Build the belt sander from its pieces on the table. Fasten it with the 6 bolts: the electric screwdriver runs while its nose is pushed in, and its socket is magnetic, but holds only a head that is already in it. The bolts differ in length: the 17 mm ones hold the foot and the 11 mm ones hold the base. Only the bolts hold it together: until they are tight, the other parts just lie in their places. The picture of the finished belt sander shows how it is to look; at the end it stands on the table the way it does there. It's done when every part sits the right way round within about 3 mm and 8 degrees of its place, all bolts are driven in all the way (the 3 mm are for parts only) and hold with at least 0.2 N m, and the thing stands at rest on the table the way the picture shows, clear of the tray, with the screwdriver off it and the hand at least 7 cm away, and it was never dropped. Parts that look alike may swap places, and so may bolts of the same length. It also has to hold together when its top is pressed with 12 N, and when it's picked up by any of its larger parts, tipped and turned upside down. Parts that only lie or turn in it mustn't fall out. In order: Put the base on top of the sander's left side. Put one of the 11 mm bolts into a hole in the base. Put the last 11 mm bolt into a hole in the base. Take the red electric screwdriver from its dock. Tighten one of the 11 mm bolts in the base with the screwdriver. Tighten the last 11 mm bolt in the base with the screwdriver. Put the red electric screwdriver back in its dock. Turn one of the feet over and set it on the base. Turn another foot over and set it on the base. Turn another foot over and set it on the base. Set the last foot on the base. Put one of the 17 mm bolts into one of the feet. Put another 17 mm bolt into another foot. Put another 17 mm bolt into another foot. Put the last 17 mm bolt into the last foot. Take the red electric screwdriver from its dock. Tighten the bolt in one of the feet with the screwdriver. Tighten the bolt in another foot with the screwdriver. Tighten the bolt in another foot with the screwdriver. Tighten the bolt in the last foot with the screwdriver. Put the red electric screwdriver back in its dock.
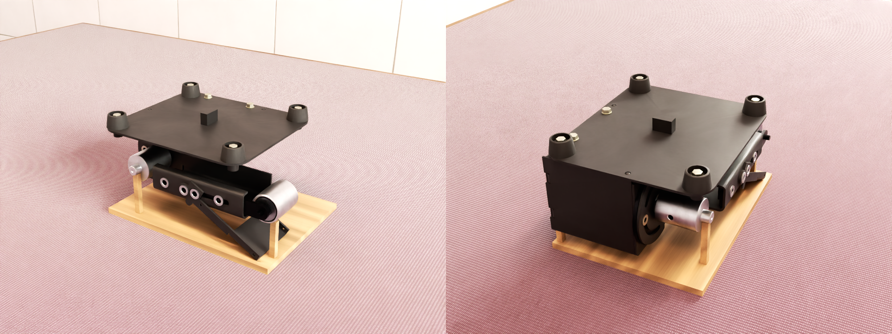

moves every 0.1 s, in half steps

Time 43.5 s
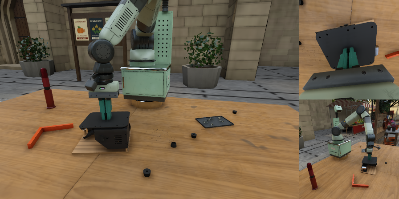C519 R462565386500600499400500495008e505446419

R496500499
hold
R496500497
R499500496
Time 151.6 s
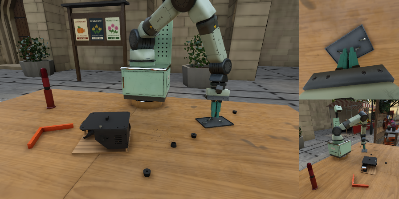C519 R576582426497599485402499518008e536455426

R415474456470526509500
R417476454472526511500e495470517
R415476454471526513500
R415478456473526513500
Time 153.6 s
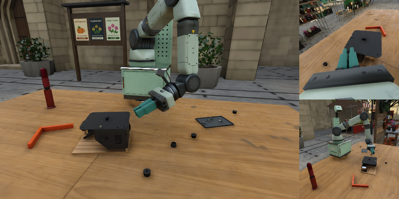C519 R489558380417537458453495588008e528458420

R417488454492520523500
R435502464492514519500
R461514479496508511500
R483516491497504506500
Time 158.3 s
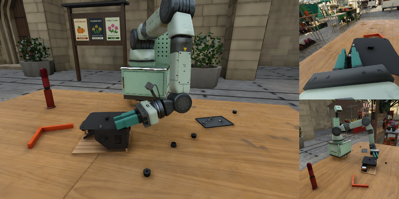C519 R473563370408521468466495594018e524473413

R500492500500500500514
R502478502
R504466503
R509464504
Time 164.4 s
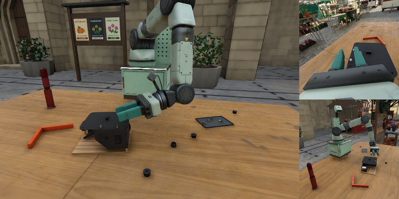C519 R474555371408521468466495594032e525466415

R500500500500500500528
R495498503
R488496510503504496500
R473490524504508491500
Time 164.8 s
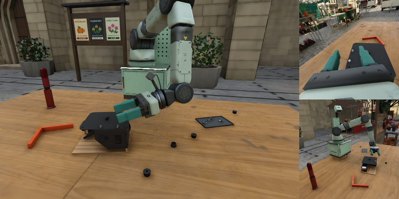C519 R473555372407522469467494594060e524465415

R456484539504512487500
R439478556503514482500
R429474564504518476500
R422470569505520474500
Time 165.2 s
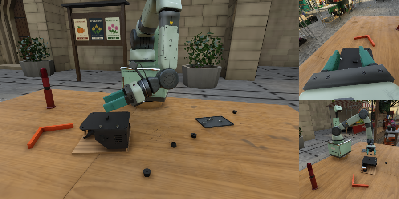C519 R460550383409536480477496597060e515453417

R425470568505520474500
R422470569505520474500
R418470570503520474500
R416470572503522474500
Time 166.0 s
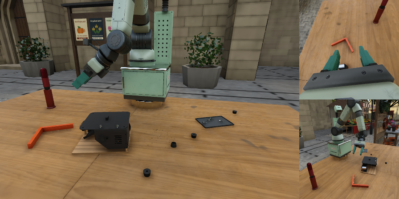C519 R428538411427568505504497600060e485425436

R425478566497522471500
R423480567497522471500
R423482565495522473500
R423482567493522474500
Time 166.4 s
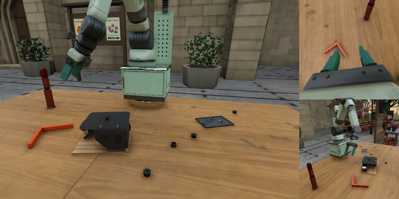C519 R412535425444582513519498598060e472417449

R420482569493520474500
R420482571493520474500
R422484569493518474500
R422486569490518476500
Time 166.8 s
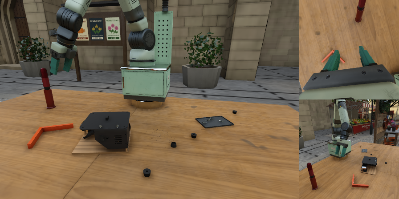C519 R396531439461591515533499595060e460415462

R420488569490518476500
R423492567490516478500
R422494569489516480500
R422496569489516480500
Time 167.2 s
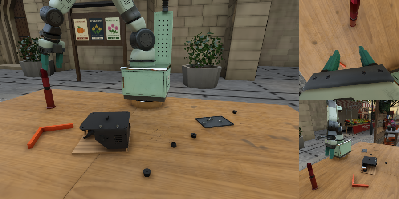C519 R379529453478597511544500590060e447417474

R420496571489516480500
R425498568489516482500
R425498568487516481500
R432498561489514484500
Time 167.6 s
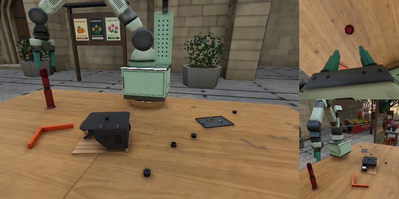C519 R363529467492600505554500584060e434423484

R439496558490514486500
R454496542492510488500
R469496527493508493500
R481498513
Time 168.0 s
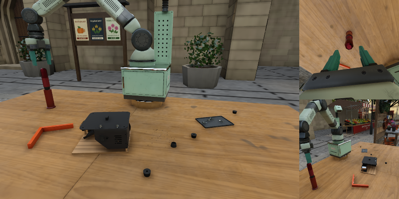C519 R355528474500600500560500580060e425430491

hold
hold
hold
R500500500
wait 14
R500504502500498500488
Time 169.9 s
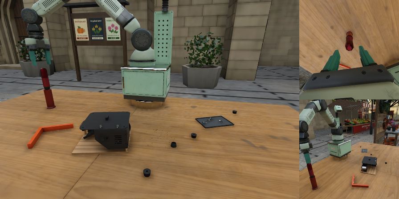C519 R354528475499600500560500580060e425431491

R500510502
R501524504500494498500
R501540506500492500500
R499558506500492500500
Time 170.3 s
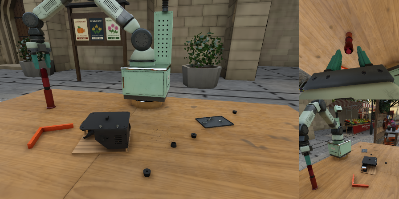C519 R354532475500600500557500582048e423432492

R500570502500492500500
R500572500500494500500
R502558500500496500500
R500542500
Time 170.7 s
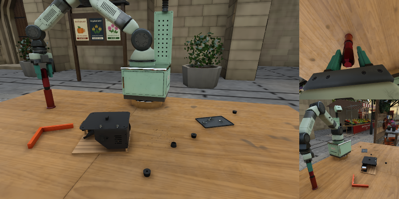C519 R354547476500600500553500585048e418438492

R498524498
R498512498
hold
hold
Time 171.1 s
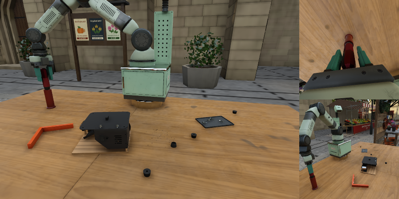C519 R354549475500600500553500585048e416440491

R500500500500500500460
R500500500500500500460
R500500500500500500460
R500500500500500500467
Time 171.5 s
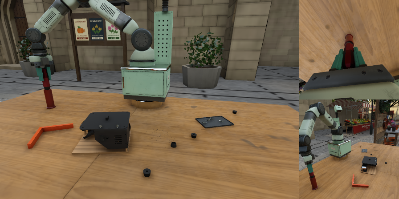C519 R354549475500600500553500585030e416440491

R502500502
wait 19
R502498502
R502492502
R502482502
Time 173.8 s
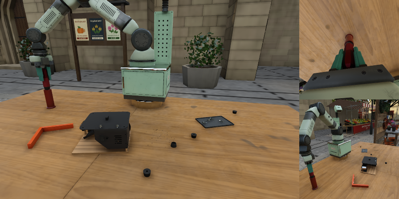C519 R354549475500600499553501585030e416440492

R500468500
R500454498
R501442496
R502432500
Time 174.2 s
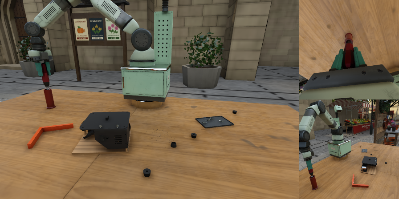C519 R354542475500600500553500585030e420436492

R500426502
R498414502
R500410498
R517416483
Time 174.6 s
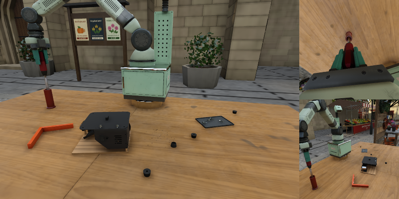C519 R354524475500600500553500585030e426430492

R539436462
R559462442
R570482431
R576496427
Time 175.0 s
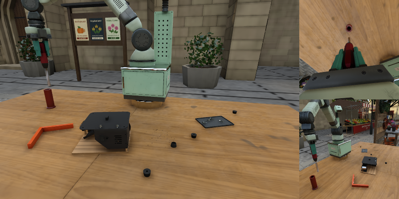C519 R365515465500600500553500585030e435422489

R576500429
R576502427
R575504424
R579506423
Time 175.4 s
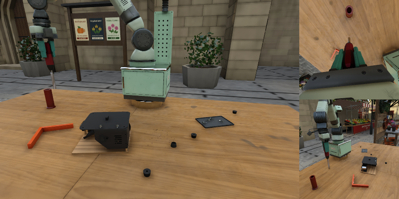C519 R381516450500600500553500585030e443417483

R580506427
R581504425
R578502427
R578502427
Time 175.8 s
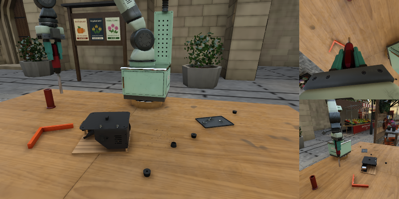C519 R397517435500600500553500585030e450414478

R580504427
R578504429
R578504429
R576502427
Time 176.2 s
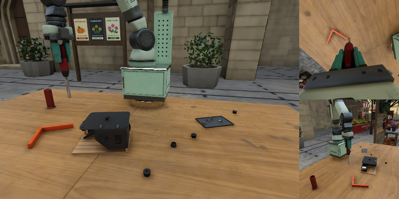C519 R412518422500600500553500585030e456413472

R576502427
R575502426
R577504425
R574504428
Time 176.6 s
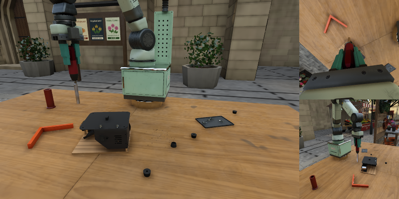C519 R429520405500600500553500585030e459414465

R576504427
R576502427
R576502427
R576502427
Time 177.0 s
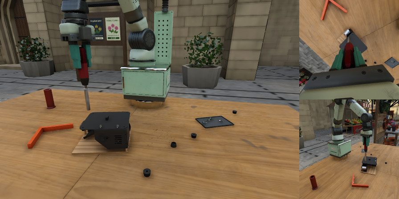C519 R445521390500600500553500585030e462417456

R577504425
R567504433
R559504442
R544502457
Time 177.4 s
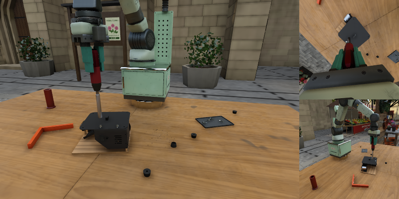C519 R460522377500600500553500585030e466421446

R530500471
R513498486
R505498495
hold
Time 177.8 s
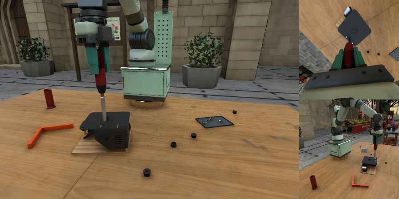C519 R464522373500600500553500585030e467423443

hold
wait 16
R496500497
R493500495
R489500492
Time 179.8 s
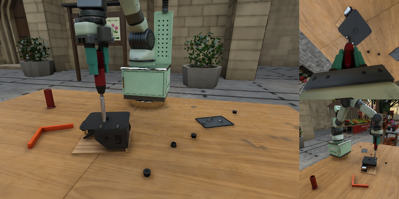C519 R463522372500600500553500585030e467423443

R485500491
R487502492
R491500492
R495502495
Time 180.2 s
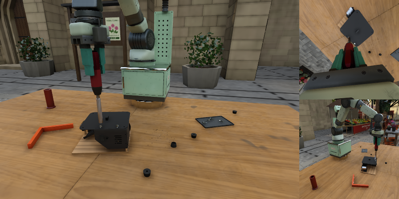C519 R461523371500600500553500585030e465424442

R498504500
R500506500
R500506500
R500508500
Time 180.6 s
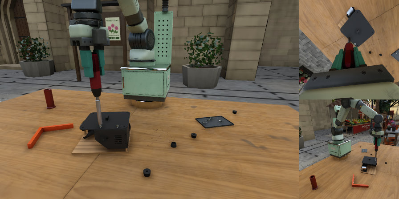C519 R460524370500600500553500585030e465425441

R500508502
hold
R500502500
R500502500
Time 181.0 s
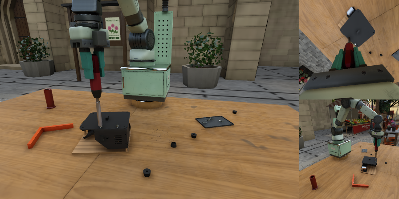C519 R460525370501600500553500585030e465425441

hold
hold
hold
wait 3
R500504502
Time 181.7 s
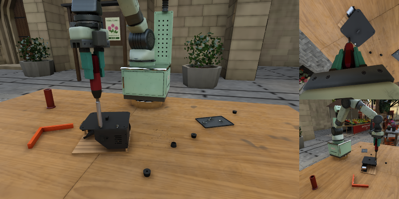C519 R460525370501600499553500585030e465425441

R500506502
R500508502
hold
R498506502
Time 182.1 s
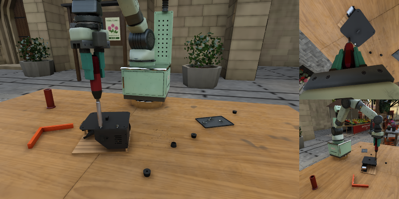C519 R460526370501600499553500585030e465425441

R498508502
hold
R500506502
R500506502502502500500
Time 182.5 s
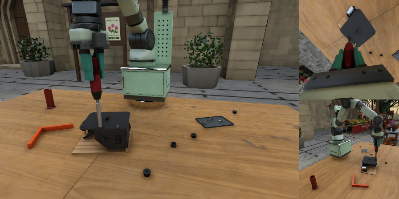C519 R460526370501600499553500585030e465425441

R500508502
hold
R500508502
hold
